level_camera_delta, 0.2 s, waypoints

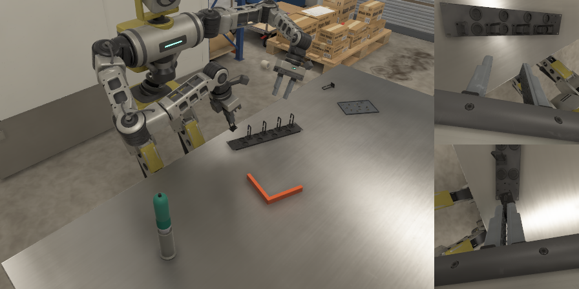R 46 689 1015, 24 94 24, 61 5 -79, 4. L 244 695 1192, -32 87 -37, -90 -40 -16, 39. Base. Camera 1590, 0 62 78, 100 0 0

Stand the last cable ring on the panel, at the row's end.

R506511511484461499496 L535511538515476501505
